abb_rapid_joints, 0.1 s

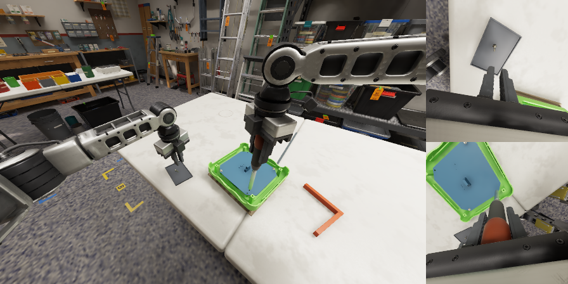R joints 119 43 -107 113 110 -85 142, 388 -156 229, 0 -1 -100, -97 -25 0, 35. L joints 73 21 -75 76 72 -89 -83, 530 83 83, 7 -7 -100, 71 -70 10, 11. Torso joints 357. Base. Head -6 38. Camera 126 -9 483, 78 -8 -62, -10 -99 0
T_ROB_R: MoveAbsJ [118.6,42.9,-107.0,113.3,110.0,-85.3,141.8], vmax, fine, tool0;
T_ROB_R: g_MoveTo 34.6;
T_ROB_L: MoveAbsJ [73.4,21.2,-75.1,76.0,72.2,-88.8,-82.8], vmax, fine, tool0;
T_ROB_L: g_MoveTo 11.4;
Set_torso [357.0];
Set_base [0.0,0.0,0.0];
Set_head [-5.9,38.0];

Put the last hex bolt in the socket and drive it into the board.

T_ROB_R: MoveAbsJ [118.7,42.9,-106.9,113.3,110.1,-85.4,141.8], vmax, fine, tool0;
T_ROB_R: g_MoveTo 0.4;
T_ROB_L: MoveAbsJ [72.5,18.5,-76.0,67.5,71.5,-89.6,-80.3], vmax, fine, tool0;
Set_base [0.0,-0.1,0.0];
Set_head [-6.0,38.0];
